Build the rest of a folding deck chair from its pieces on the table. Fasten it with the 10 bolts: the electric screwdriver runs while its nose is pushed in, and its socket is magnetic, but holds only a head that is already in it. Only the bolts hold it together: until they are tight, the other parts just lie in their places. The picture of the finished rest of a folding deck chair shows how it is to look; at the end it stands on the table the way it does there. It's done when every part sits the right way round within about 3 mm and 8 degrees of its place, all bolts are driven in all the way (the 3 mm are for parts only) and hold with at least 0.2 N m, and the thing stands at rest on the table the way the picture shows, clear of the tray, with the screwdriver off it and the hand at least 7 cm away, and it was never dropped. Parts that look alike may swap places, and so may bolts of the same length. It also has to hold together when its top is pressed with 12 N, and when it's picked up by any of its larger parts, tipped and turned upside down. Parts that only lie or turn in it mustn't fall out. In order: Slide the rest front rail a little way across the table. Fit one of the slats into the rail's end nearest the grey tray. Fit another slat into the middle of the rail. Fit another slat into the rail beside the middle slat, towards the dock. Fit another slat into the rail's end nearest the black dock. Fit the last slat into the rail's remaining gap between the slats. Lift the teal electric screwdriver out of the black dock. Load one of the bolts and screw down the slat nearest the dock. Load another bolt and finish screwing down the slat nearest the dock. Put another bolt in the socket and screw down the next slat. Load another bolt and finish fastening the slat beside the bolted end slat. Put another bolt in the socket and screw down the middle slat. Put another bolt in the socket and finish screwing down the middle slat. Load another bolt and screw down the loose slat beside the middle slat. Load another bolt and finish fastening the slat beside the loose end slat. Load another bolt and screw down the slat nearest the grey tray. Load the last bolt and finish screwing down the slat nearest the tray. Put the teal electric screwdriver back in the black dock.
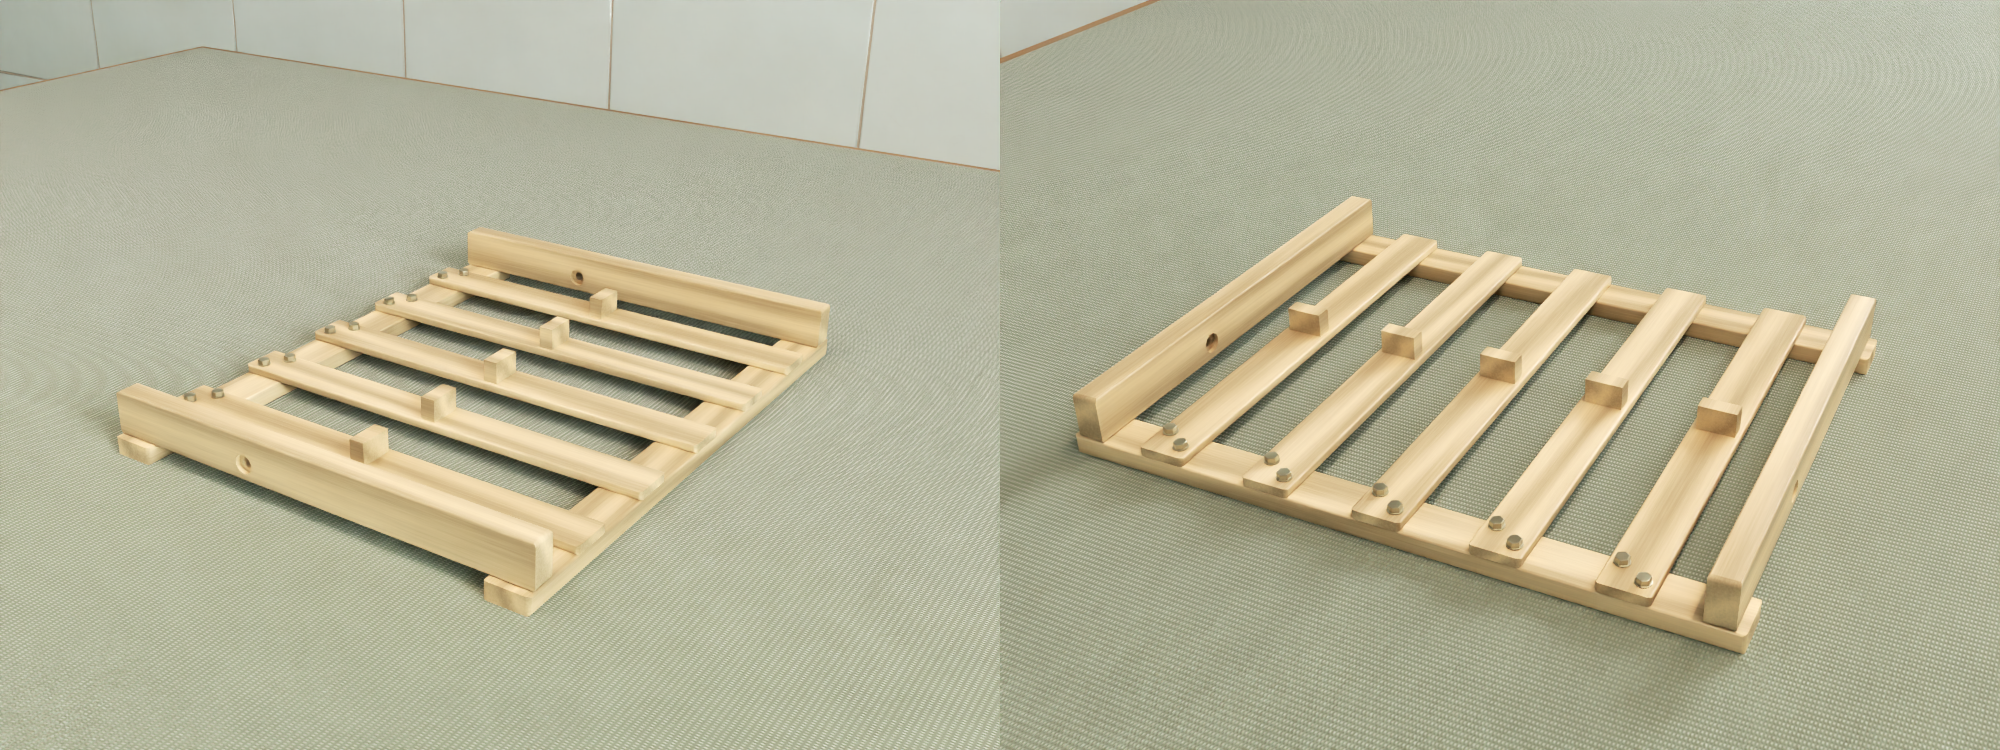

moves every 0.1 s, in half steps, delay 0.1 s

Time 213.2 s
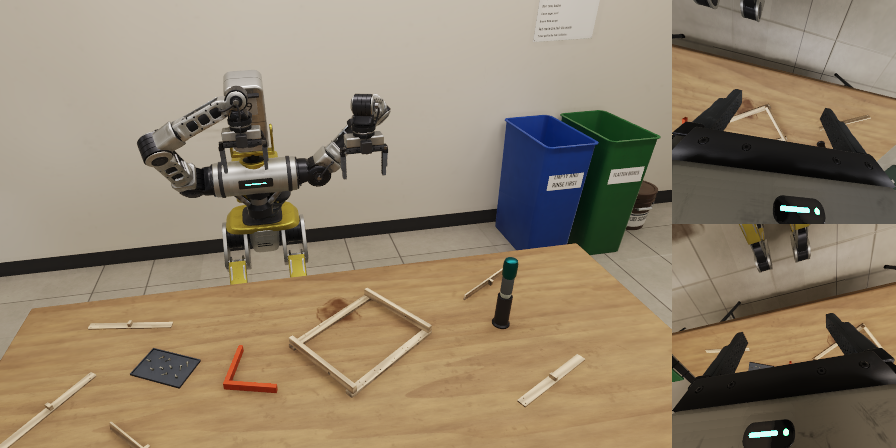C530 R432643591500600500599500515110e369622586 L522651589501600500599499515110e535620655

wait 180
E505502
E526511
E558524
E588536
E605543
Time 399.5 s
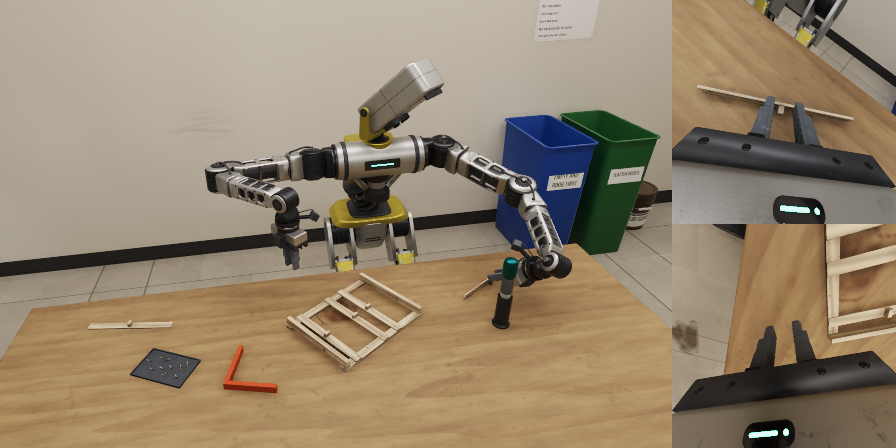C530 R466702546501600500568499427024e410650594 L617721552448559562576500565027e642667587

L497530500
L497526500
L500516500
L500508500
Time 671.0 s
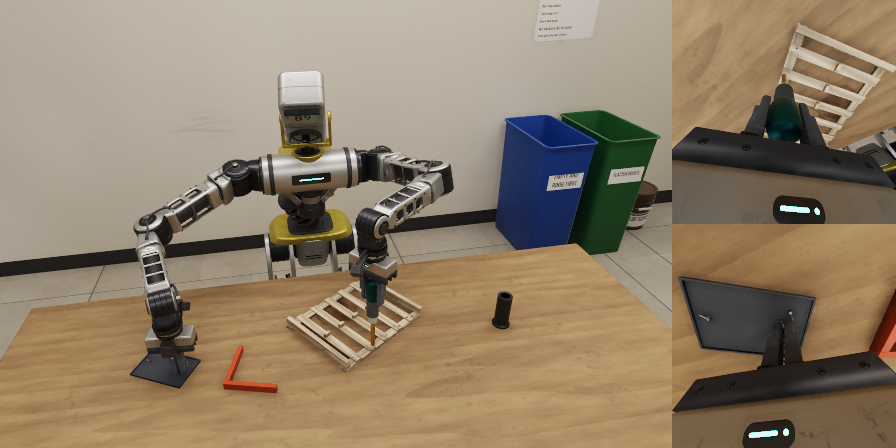C530 R397729473500600500600500505004e373665540 L521688487501600500425500567037e566633542

hold
R502502500500500500495
hold
L500510500
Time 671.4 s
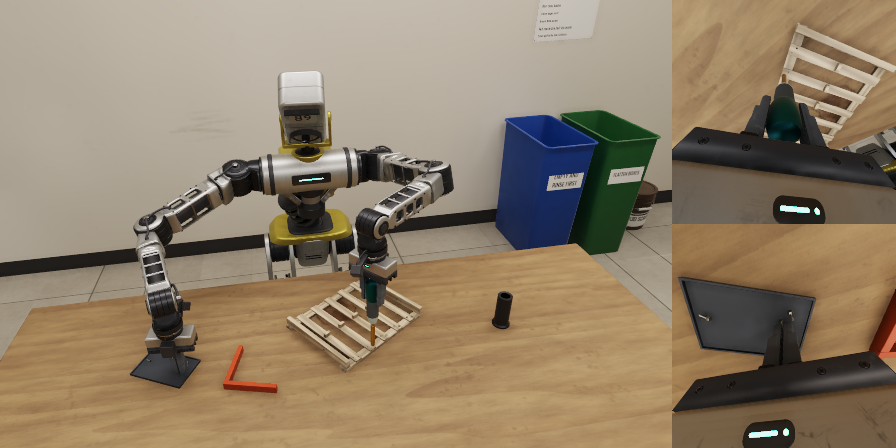C530 R397729473500600500600500504002e373665540 L521689487501600500425500567037e566634542

hold
hold
hold
hold
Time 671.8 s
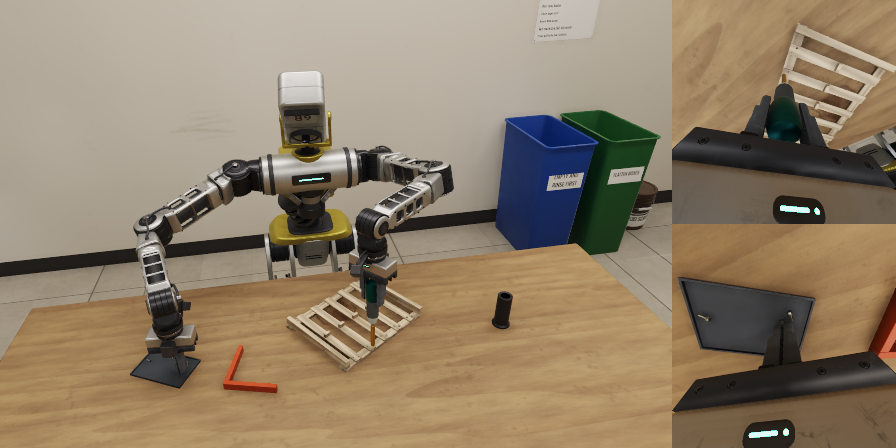C530 R397729473500600500600500504002e373665540 L521689487501600500425500567037e566634542

hold
hold
L500510500
R500498498
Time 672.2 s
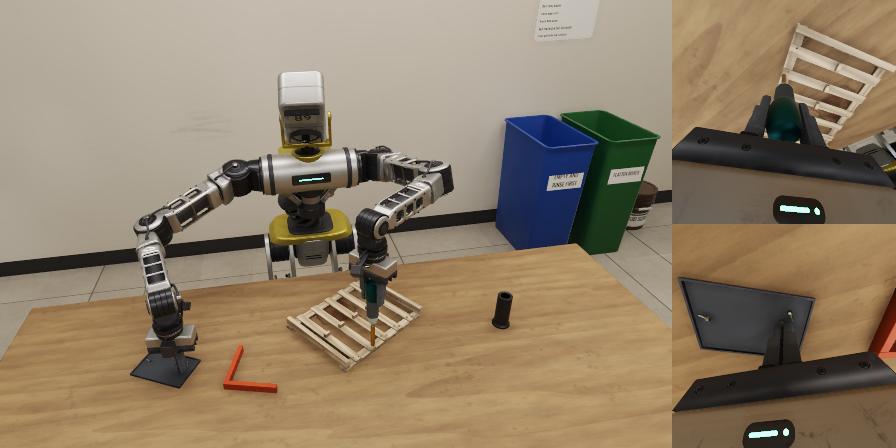C530 R397729473500600500600500504002e373665540 L521689487501600500425500567037e566634542

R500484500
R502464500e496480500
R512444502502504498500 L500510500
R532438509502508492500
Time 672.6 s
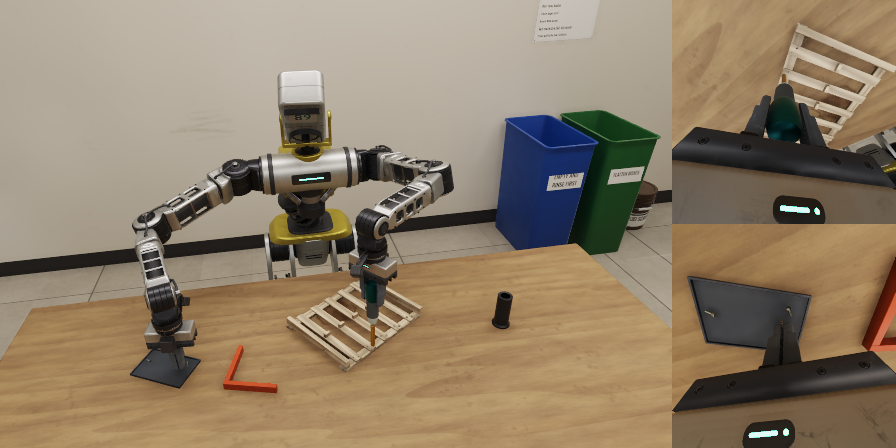C530 R398723473501600500600499504002e372663540 L521689487501600500425500567037e566633542

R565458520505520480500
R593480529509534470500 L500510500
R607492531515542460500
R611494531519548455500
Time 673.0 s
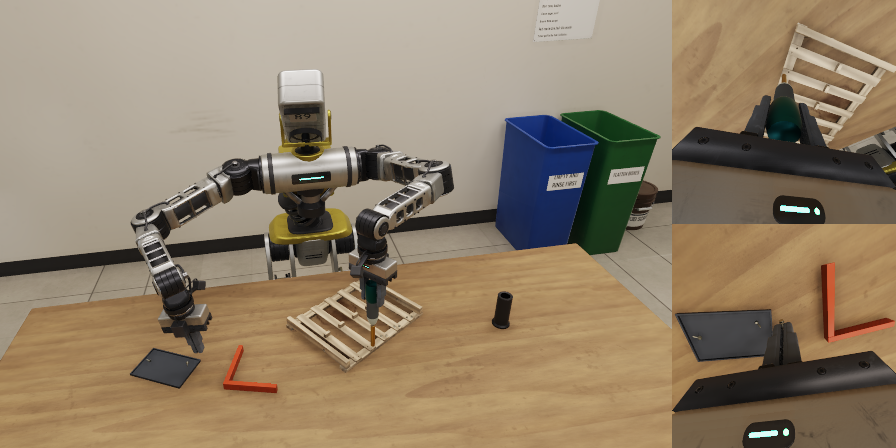C530 R414716478517598503597483485002e371661540 L521689487501600500425500567037e566633542

R611496531525550453500
R611494531529548453500
R611494531533546453500e502524504 L500510500
R611492531537542455500
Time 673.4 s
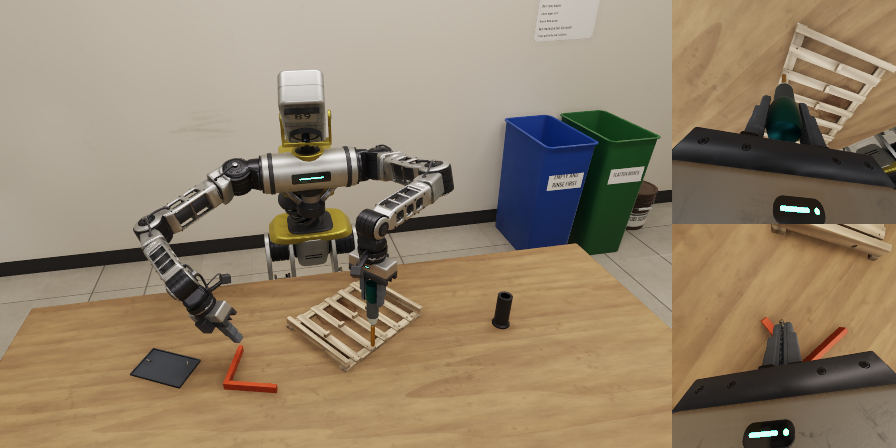C530 R438714484552585508575460447002e372666541 L521689487501600500425500567037e566633542

R609492531541540455500 L500510500
R609490531543538455500
R605488531547534457500
R605488531549528457500
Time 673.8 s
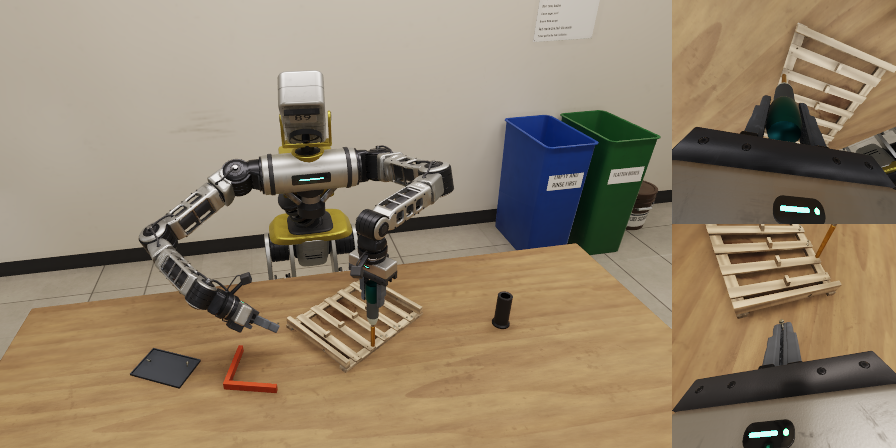C530 R462712492579560512541463417002e374673542 L521689487501600500425500567037e566634542

R605488529551524457500
R603488529551520461500 L500510500
R595488527543514469500e540544497
R585490526531510477500
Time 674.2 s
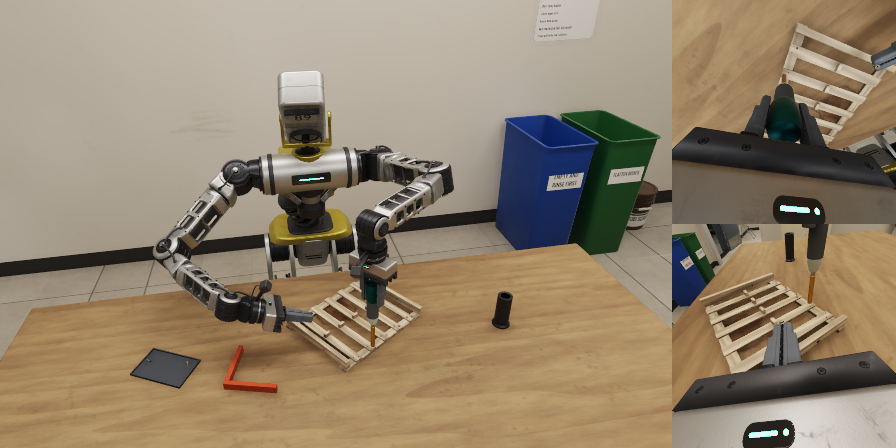C530 R484709498595529515518489402002e381684542 L521689487501600500425500567037e566634542

R569496522518506486500 L500510500
R550498515508502494500 L500512500
R526500507502500498500
hold
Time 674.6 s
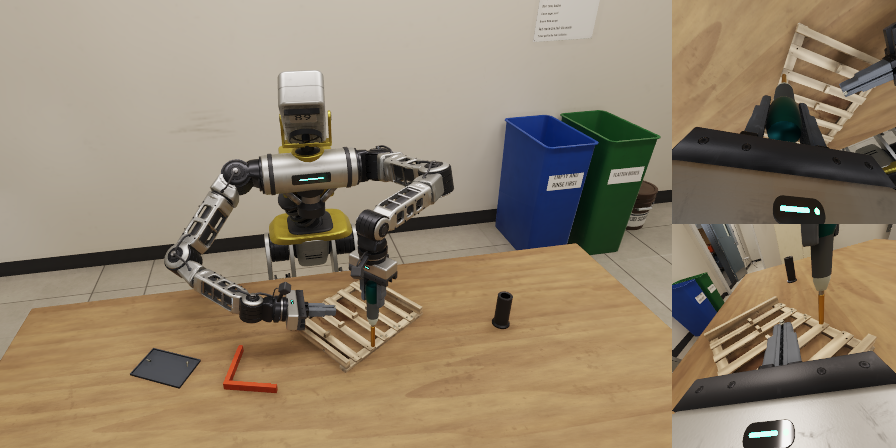C530 R498708502597518514514500401002e389690540 L521690487501600500425500566037e566634542

R500502500
hold
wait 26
L500508500
L500504500
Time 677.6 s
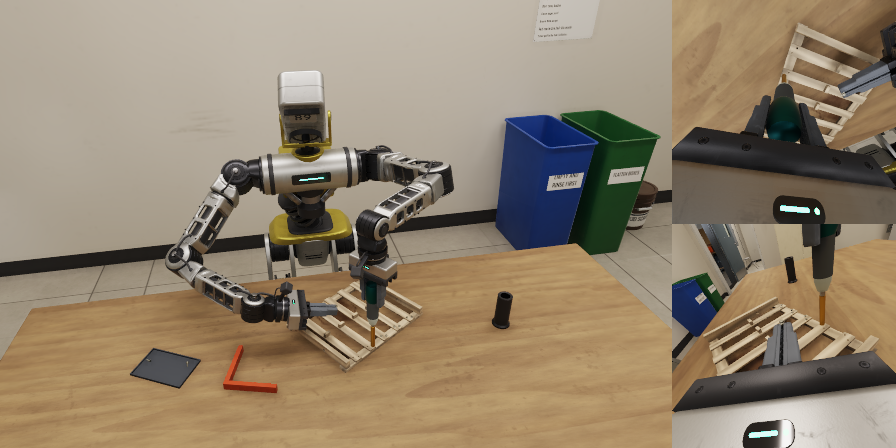C530 R498708502597518514514500401002e389690540 L521690487501600500425500567037e566634542

L496502506496500498500
L488504516488500492500
L479506527480500485500e506476510
L473510535473502479500
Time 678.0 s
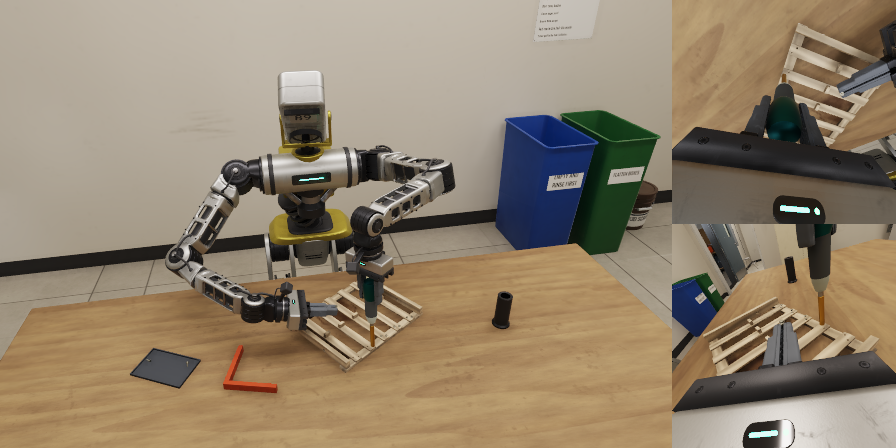C530 R498708502597518514514500401002e389690540 L519689489505600494425508566037e567632543

L471514539469502477500
L471516539471500477500
L475516533474500481500
L483506524482500488500
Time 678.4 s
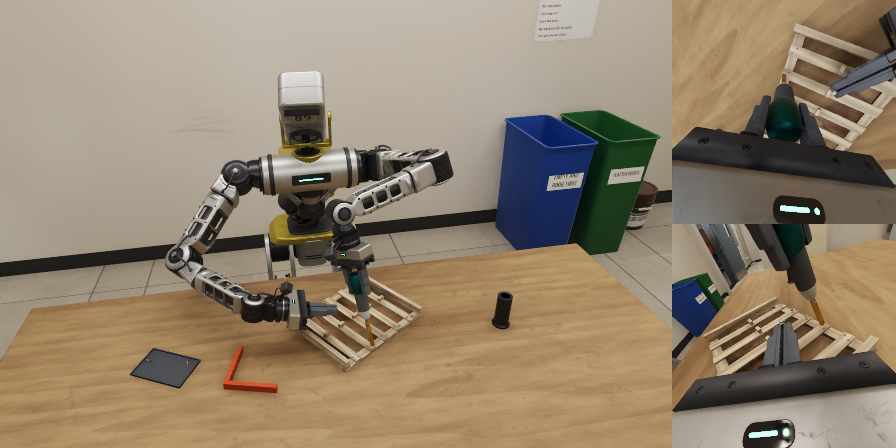C530 R498708502597518514514500401002e389691540 L513691498522593472429535561037e565626544

L492492514490500494500
L496476506
L500458500502496504500
L504436490510488514500
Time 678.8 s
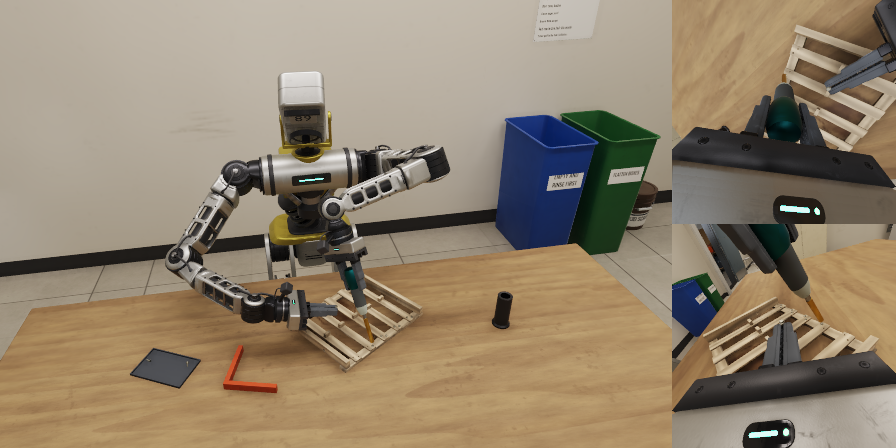C530 R498708502597518514514500401002e389691540 L511688500526591466431542559037e563623544

L504420484515480520500
L500410482517476522500
L492410486517476522500
L484424494519476523500
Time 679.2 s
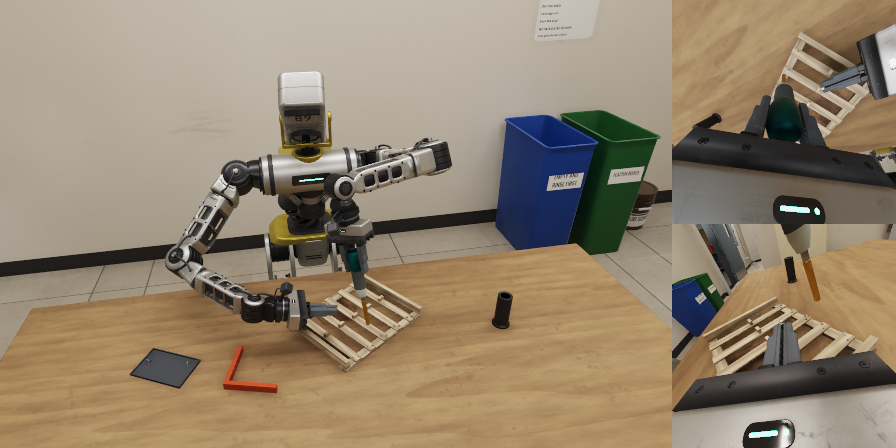C530 R498708502597518514514500401002e389691540 L512671497515597481417523551037e564620546

L474448503521476521500
L460470511520476519500
L449488521516482514500
L451498529510490508500
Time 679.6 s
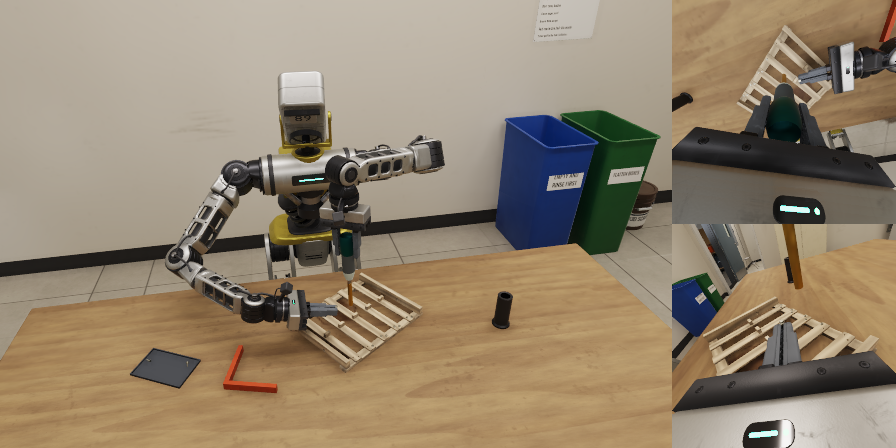C530 R498708502597518514514500401002e389691540 L505661498502600498407503537037e559618545

L459504529e486492500
L475512525
L491512520
L500506508
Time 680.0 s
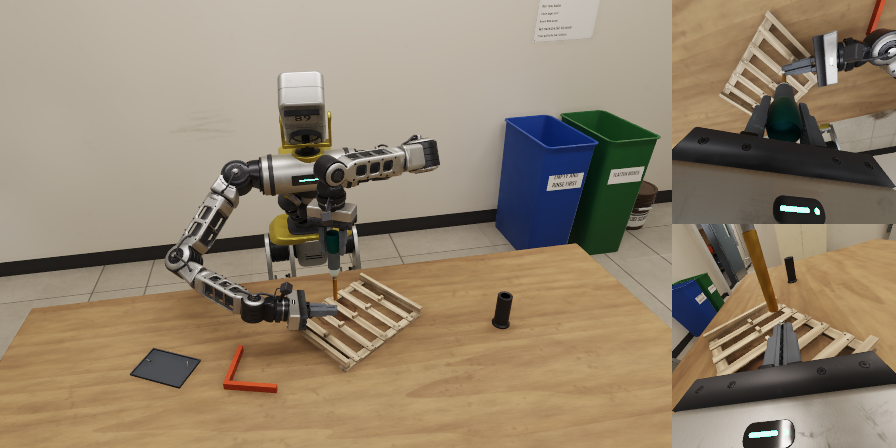C530 R498708502597518514514500401002e389691540 L497663504500600500406500535037e556617544

L500500502
hold
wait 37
L500500498
L502506490500498500500
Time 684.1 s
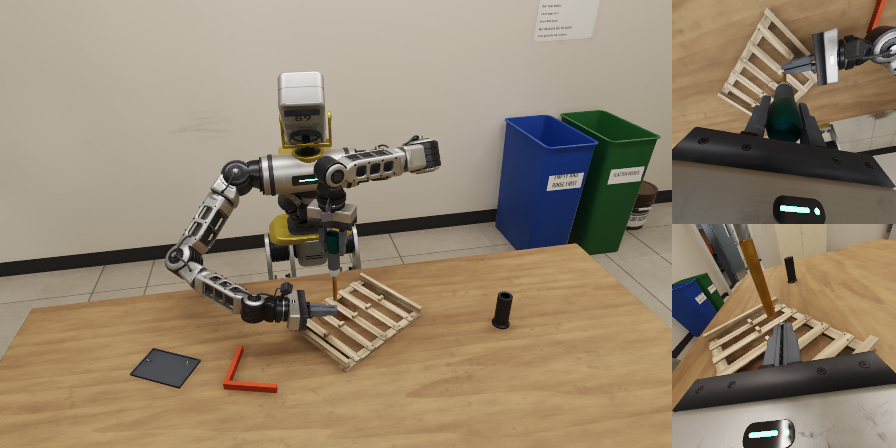C530 R498708502597518514514500401002e389691540 L497664505500600500406499535037e557618544

L504512486
L502512490
L500508496
L500504500
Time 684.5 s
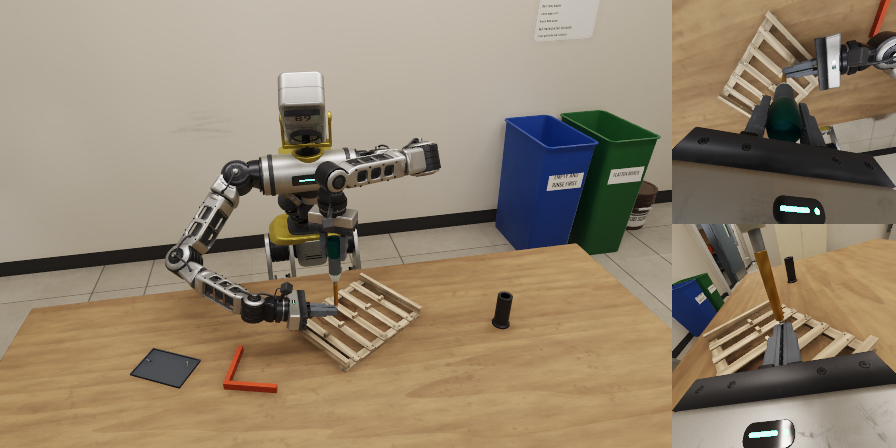C530 R498708502597518514514500401002e389691540 L498666502499600501406499534037e557619544

L500502500500498500500
L502502500500494500500
L500500500500488500500
R500498500 L500500502500482500500
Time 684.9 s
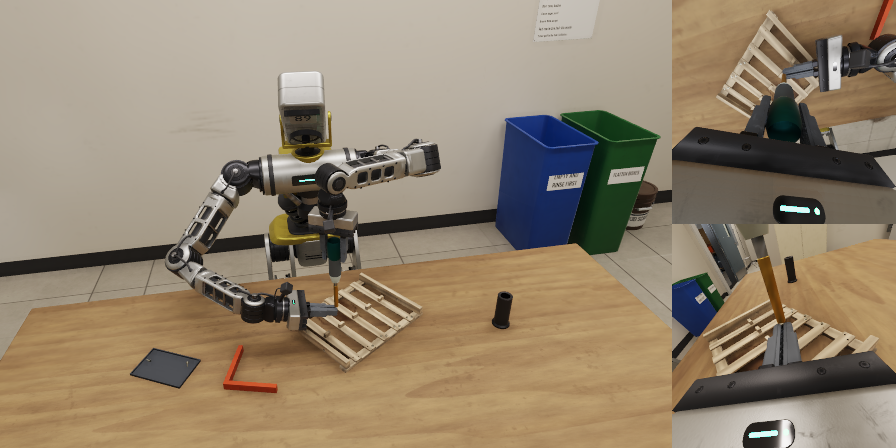C530 R498708502597518514514500401002e389691540 L498667502500600501405499531037e557619543

L500500502500478500500
L500500502500478500500
L500498500500478500500
L500498500500476500500
